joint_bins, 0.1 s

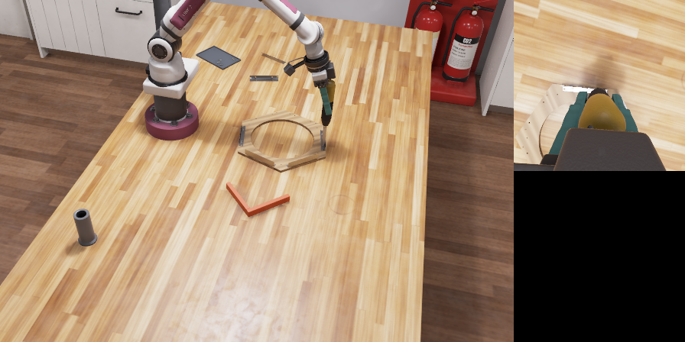R joints 0 30 96 -6 43 -26, 490 11 158, 29 5 -96, 19 -98 0, 31. Camera 603 -1361 1107, -17 73 -66, 97 25 2

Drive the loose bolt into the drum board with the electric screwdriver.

128 128 128 128 128 128 0
